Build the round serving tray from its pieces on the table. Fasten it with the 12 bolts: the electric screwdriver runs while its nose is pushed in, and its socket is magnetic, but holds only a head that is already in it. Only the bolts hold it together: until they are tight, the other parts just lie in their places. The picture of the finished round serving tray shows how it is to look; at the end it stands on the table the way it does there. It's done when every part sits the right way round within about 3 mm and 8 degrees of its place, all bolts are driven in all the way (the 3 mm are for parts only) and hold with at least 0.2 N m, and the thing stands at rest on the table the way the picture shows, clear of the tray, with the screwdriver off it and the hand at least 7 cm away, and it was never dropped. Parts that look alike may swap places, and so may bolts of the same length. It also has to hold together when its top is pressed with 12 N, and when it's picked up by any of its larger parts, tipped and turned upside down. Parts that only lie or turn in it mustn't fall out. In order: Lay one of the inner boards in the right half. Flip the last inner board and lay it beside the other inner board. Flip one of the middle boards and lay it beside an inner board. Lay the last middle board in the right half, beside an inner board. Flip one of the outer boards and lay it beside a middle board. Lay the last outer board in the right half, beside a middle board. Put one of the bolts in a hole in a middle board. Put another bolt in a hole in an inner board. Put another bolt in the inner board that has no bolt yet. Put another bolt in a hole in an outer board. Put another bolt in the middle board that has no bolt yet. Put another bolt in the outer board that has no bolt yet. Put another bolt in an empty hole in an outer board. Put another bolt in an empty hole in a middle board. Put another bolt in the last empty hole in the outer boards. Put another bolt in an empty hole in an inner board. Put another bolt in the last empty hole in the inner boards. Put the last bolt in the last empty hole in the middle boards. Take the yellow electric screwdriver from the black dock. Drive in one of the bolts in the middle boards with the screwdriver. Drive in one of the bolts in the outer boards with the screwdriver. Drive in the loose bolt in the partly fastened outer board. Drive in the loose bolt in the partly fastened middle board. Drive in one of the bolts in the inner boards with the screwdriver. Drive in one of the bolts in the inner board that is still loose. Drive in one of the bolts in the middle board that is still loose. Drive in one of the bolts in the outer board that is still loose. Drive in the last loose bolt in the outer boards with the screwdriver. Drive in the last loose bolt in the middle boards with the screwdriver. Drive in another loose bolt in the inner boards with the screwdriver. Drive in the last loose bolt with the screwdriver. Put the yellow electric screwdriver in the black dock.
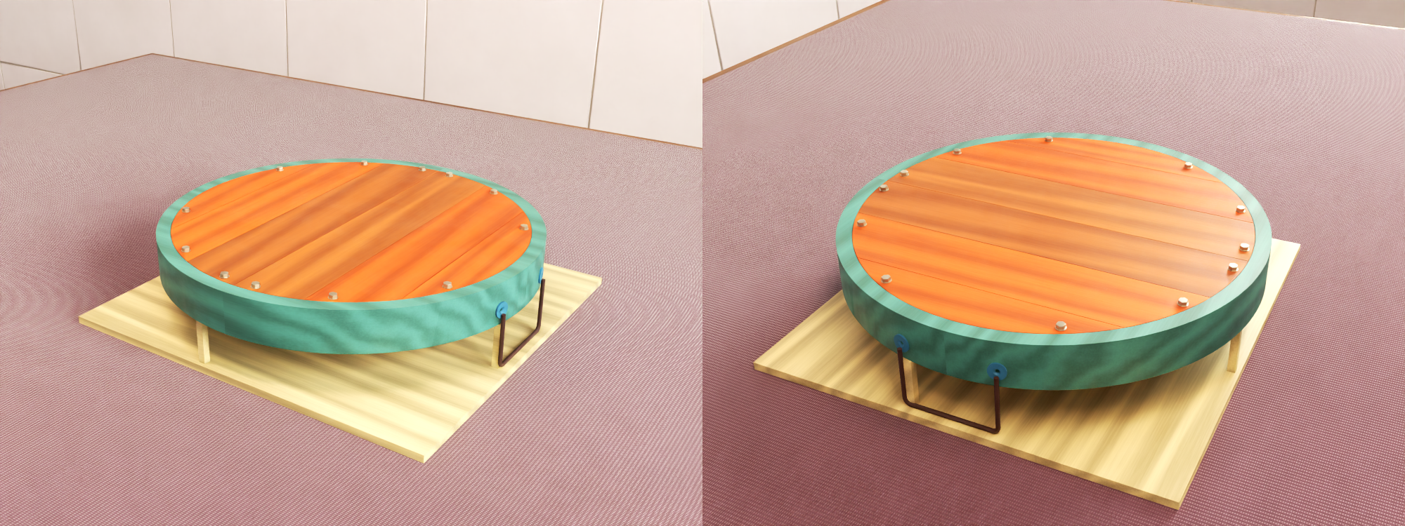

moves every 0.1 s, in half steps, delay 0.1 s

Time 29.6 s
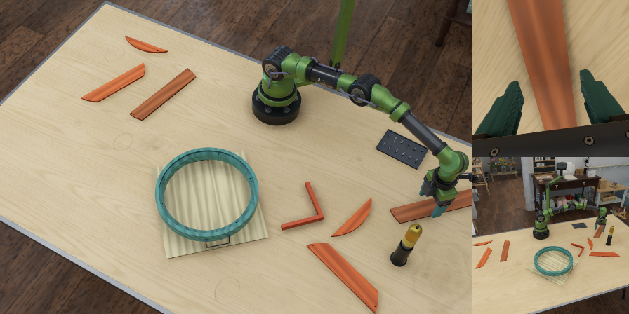C555 R649858452500600500527500404069e593787504

R504522501
R502510500
hold
R500500500
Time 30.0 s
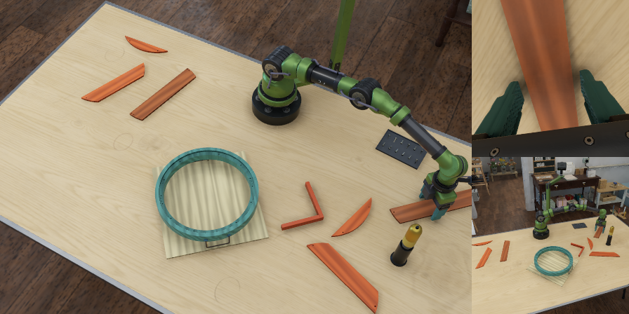C555 R650862452500600500527500404069e594791504

R500500500500500500470
hold
hold
hold
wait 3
